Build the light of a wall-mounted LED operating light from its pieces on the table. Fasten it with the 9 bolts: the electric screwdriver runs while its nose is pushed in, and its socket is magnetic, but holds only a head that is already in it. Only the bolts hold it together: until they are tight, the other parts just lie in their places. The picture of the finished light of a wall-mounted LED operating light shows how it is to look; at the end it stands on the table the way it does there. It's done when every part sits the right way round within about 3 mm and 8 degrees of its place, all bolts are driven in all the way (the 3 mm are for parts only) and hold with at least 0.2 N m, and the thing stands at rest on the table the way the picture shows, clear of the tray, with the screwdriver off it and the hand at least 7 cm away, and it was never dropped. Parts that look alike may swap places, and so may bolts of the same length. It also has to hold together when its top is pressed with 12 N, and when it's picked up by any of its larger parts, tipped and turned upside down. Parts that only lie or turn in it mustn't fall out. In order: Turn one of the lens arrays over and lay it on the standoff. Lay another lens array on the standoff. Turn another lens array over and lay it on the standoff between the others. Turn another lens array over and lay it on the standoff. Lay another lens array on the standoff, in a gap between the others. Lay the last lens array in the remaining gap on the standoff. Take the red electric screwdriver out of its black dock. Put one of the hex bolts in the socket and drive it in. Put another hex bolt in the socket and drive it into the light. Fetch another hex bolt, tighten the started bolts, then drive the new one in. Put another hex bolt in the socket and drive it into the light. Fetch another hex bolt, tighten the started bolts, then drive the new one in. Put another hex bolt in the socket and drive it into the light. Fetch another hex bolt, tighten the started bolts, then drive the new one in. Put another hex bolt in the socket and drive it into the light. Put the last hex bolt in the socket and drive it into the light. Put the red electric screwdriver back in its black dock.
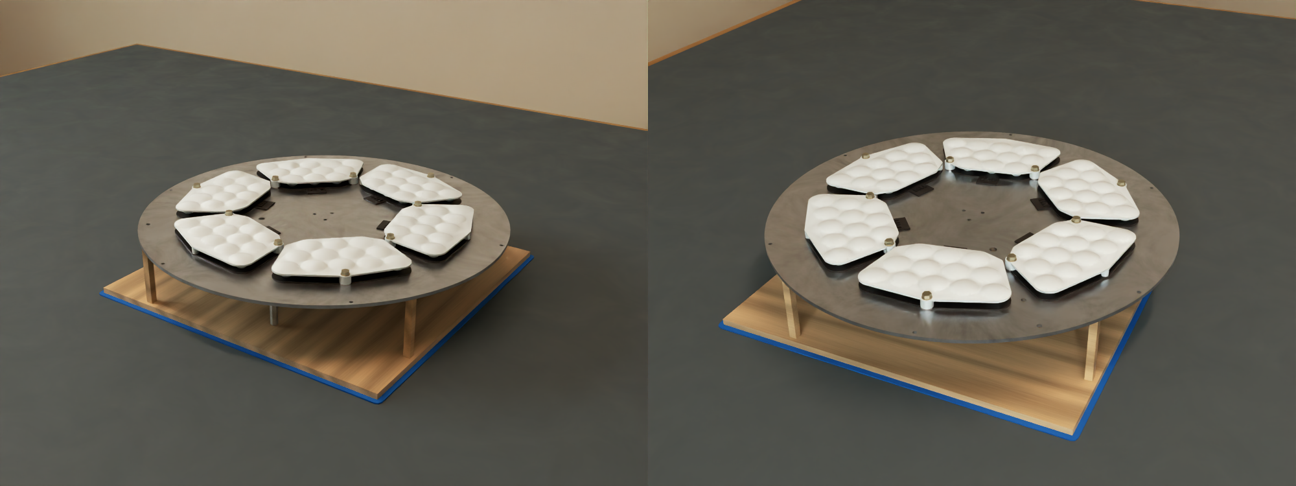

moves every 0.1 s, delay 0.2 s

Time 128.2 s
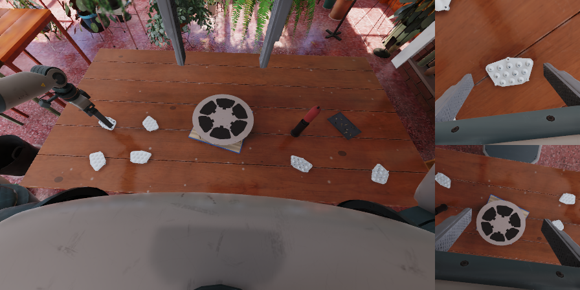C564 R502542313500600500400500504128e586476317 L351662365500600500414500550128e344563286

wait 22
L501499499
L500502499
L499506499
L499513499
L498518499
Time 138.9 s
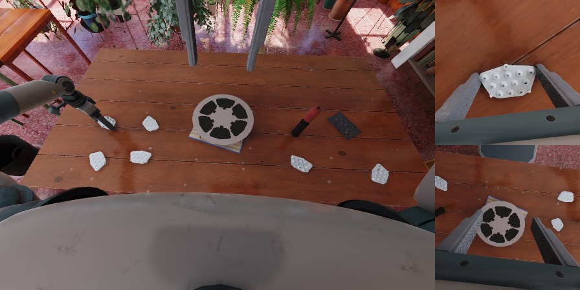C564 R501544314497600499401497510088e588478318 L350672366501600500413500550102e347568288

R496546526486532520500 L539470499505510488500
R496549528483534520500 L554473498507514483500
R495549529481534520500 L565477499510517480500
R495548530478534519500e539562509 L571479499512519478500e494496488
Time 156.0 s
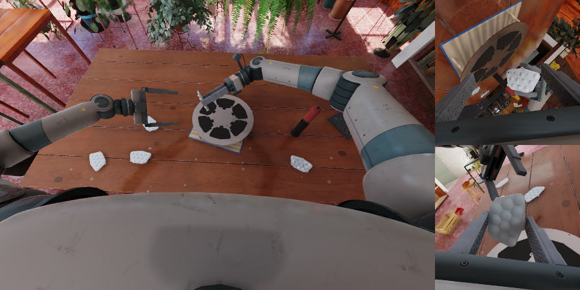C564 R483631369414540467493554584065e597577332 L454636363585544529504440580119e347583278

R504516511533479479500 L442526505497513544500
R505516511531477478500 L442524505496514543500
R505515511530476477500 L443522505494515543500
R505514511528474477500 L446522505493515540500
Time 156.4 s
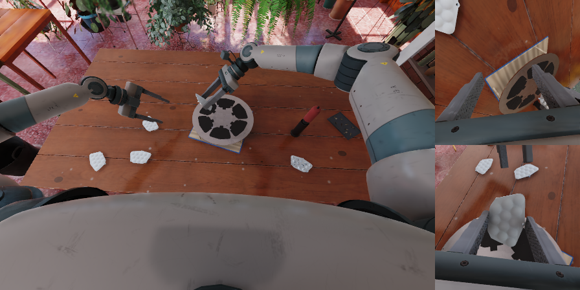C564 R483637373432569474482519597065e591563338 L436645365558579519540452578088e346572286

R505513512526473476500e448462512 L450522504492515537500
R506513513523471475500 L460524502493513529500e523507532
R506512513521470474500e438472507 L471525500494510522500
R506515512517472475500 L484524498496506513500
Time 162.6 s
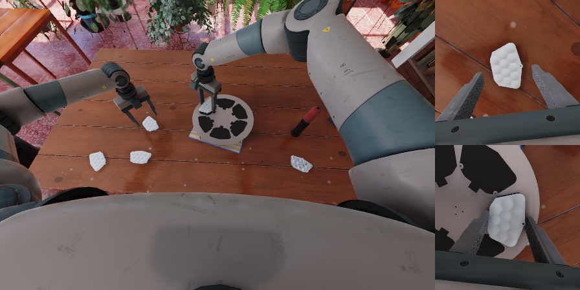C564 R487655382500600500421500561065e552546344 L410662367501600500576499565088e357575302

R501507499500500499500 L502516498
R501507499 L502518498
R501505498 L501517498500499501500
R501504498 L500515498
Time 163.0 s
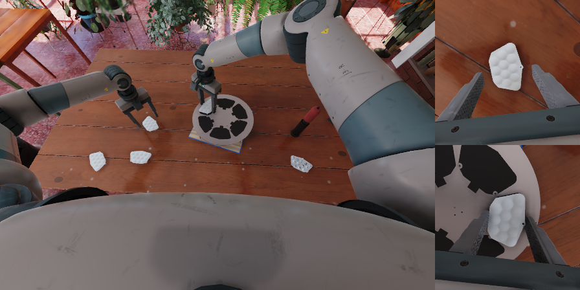C564 R487656382500600500421500561065e552547344 L410665367501600500576499565088e358576302

R501502499 L500512498
R501501499 L500508499
L500505500
hold
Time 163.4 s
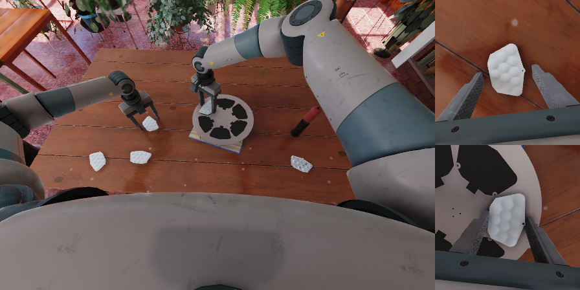C564 R487658382501600500421501561065e551548344 L410671367500600500575500566088e359579303

hold
hold
L501499499500500500460
L501499499500500500460
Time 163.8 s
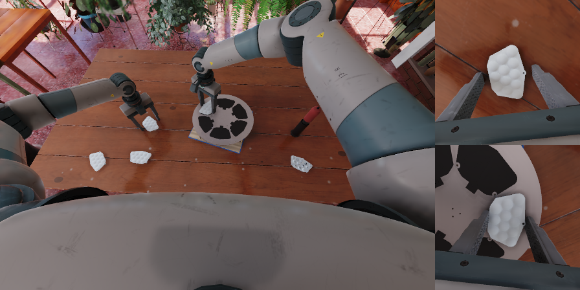C564 R487659382501600500421501561065e551548344 L410673367500600500575500566088e359579303

L501499499500500500460
L501499498500500500490
L501499499500500500490
L501499499500500500490
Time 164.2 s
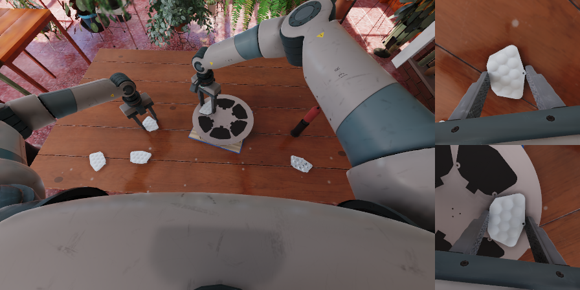C564 R487659382501600500421501561065e551548344 L410673367500600500575500566066e359579303

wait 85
R501499499500500501514
R501499499500500501512
hold
R500499499500500500500
hold
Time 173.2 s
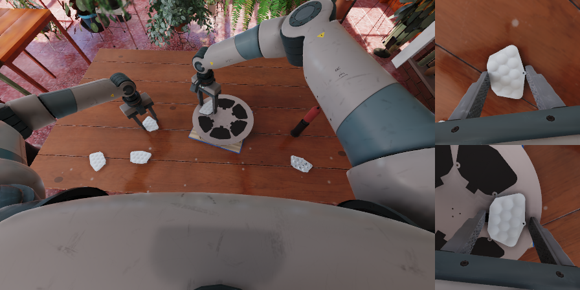C564 R488659382500600500421500561077e551548344 L410673367500600500575500566066e359580303

L501496499
L501492499
L502484499
L504476499
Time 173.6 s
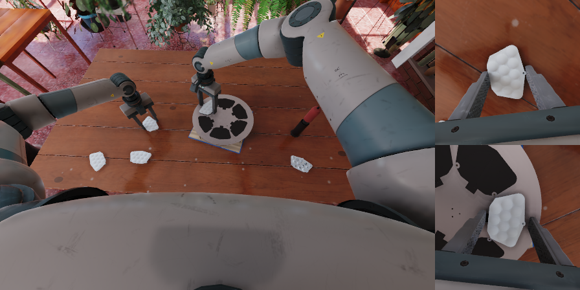C564 R487659382500600500421500561077e551549344 L410673367500600500575500566066e359579303

R502496499 L512469500500501500500
R502492499 L523466501500502500500
R504483498500501500500 L536465502500503500500
R506476497500503500500 L547466504500504500500
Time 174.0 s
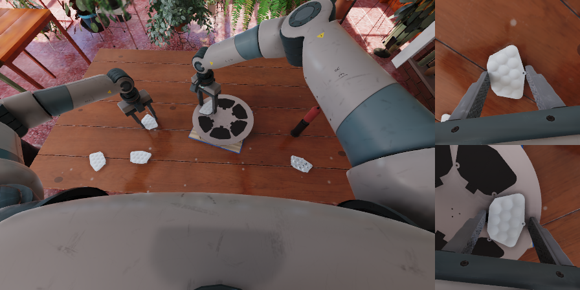C564 R487659382500600500421500561077e551548344 L411667367500600500575500566066e359577303

R513471492500509500500e513474501 L554467505500505500500
R522469487500516500500 L558468505500505500500e530498534
R535471478500526500500e533462499 L560470504500505500500
R546475471500534500500 L562473503500505500500
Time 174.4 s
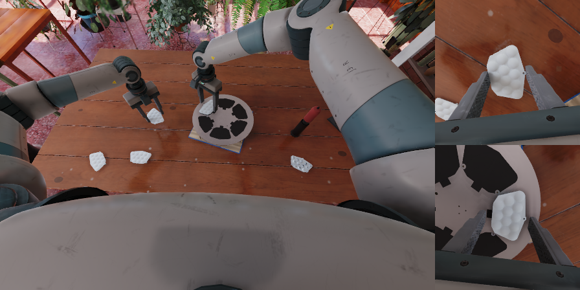C564 R489653382500600500423500564077e554543344 L424657368500600500578500563066e363576310

R553477466500540500500 L563476504500505500500
R557480463500543500540e557473491 L564481503500505500500
R558483462499544500540e562483489 L565485504500505500500
R559486462499545500540e567494486 L566487504500505500500
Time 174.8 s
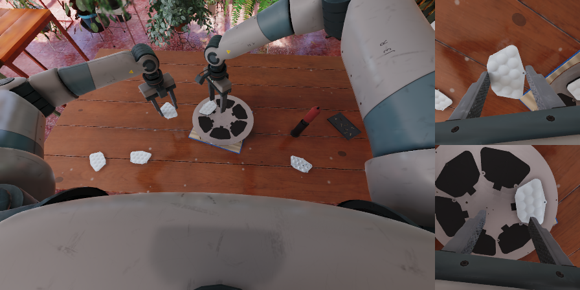C564 R501644374500600501448500586077e566529343 L443648370500600500581500558066e374575321

R559489462499546500540e567498484 L567488505501505500500
R560495461499546500540e569507481 L567490505501505500500
R561498461500546500521 L567491504501505500500
R562502462500546500500e570516473 L567493503500505500500
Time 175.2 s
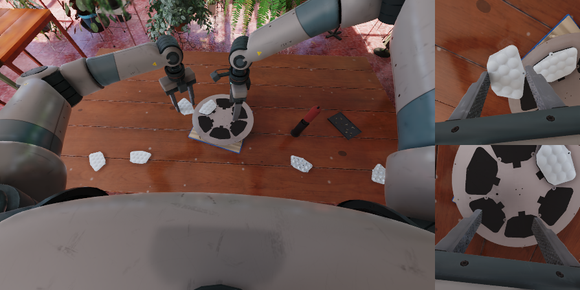C564 R520639362500600500496500600107e587524339 L464643372500600500585500553066e389575331

R562502463500546500500 L566495503500505500500
R561503463499546500500 L564498504501505499500
R560502462499546500500e566522459 L564503505501506499500
R560502461499546499500 L564508506501506499500
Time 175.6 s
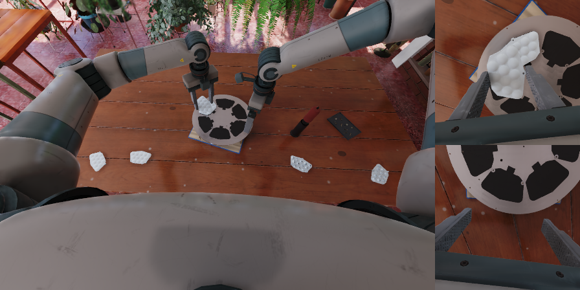C564 R537639352500600501541499591128e610527331 L483641373500600500587500549066e408576340

R560505461499546499500 L565512506501506500500
R559508462500546500500 L564514506501505500500
R558514462500545500500e556529441 L559516505501504500500
R558518463500544500500 L551518505501504499500
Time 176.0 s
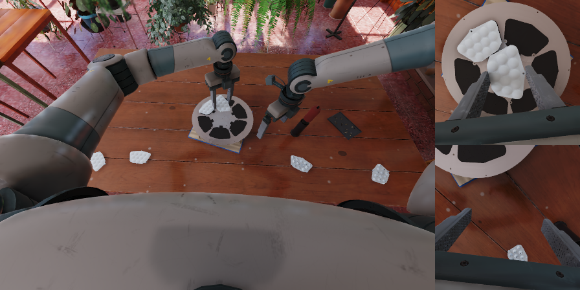C564 R559640338500600500585500553128e631532316 L507643376500600500590500543066e428576344

R558521464500543499500 L538520503
R557522464499543499500 L525522502501502499500
R553524466499541499500 L513520501
R548526468500538499500 L504515500
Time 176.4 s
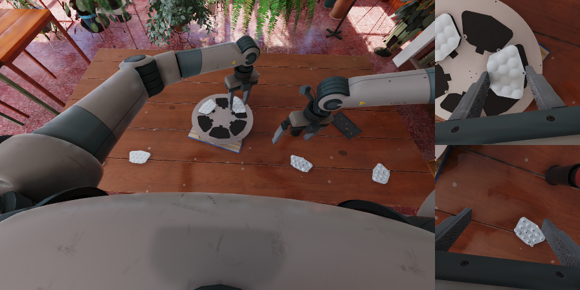C564 R576644328500600500599500511128e649541296 L523647377500600500592500539066e446577344

R538527474500531499500e519519453 L501509499
R528528480500523499500 Le504502497
R516524487500514500500
R507520494
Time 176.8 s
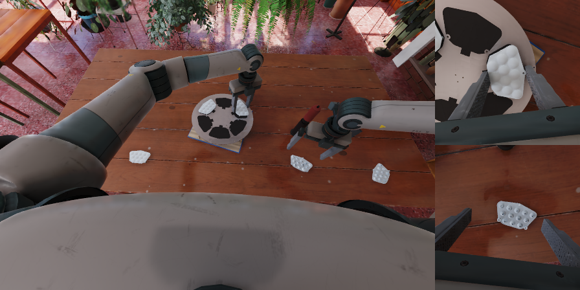C564 R595654317500600500592500462128e659548276 L528654378500600500593500538066e450580343

R501511498
R499505499
hold
hold
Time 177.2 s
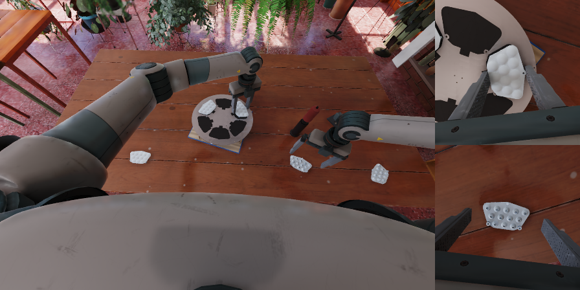C564 R599662314500600500587500451128e660553272 L528656378500600500593499538066e450581343

hold
hold
hold
hold
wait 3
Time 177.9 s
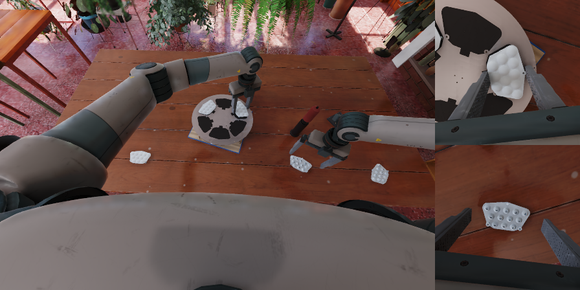C564 R599662314500600500587500451128e660553272 L528655378500600500593499538066e450581343

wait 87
R499502500 L498500499
R499505501 L497501498
R500511502 L497503498
R500516502e495505512 L497504499
R500520502 L498505499499500501500
R499520501 L498505499
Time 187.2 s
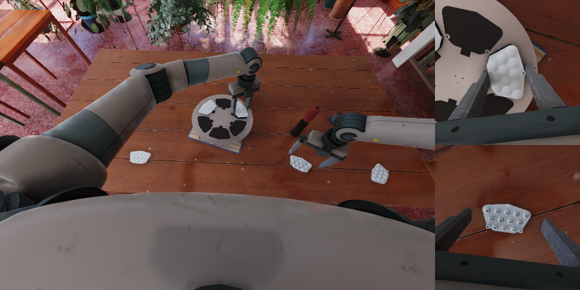C564 R599664314500600500587500451128e660554273 L528656378500600500593499538066e449582343

R499517501
R499514500 L499502498
R499510499
R498506499
